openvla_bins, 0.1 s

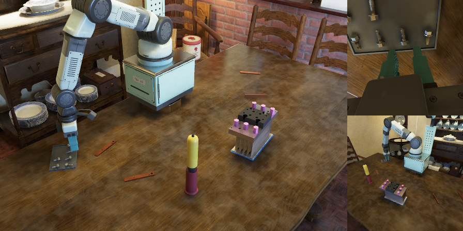R -386 114 1351, 1 84 55, -28 -53 80, 26. Camera 877, 0 -84 -55

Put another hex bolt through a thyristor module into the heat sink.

128 128 129 128 128 128 54
